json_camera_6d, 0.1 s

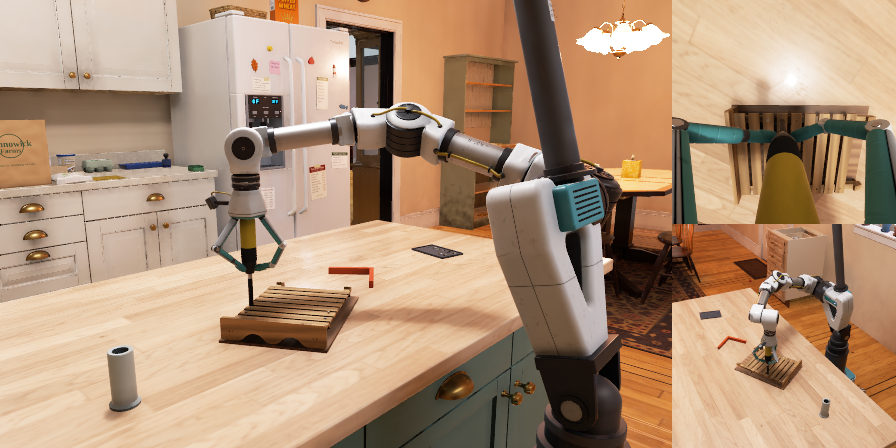R -188 122 1143, 1 97 23, 68 -17 71, 20, tips 0 -16 165, 14 8 165, -14 8 165. Base. Camera 446, -1 -98 -20
{"arm": {"position": [-0.188, 0.122, 1.143], "rotation": [-0.732, -0.153, 0.664, 0.681, -0.173, 0.711], "gripper": 0.020, "thumb": [0.000, -0.016, 0.165], "index": [0.014, 0.008, 0.165], "middle": [-0.014, 0.008, 0.165]}, "base": [0.000, 0.000, 0.000]}

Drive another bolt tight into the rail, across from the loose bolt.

{"arm": {"position": [-0.188, 0.126, 1.144], "rotation": [-0.732, -0.153, 0.664, 0.681, -0.172, 0.712], "gripper": 0.005, "thumb": [0.000, 0.004, 0.151], "index": [-0.006, -0.003, 0.151], "middle": [0.011, -0.010, 0.144]}, "base": [0.000, 0.000, 0.000]}
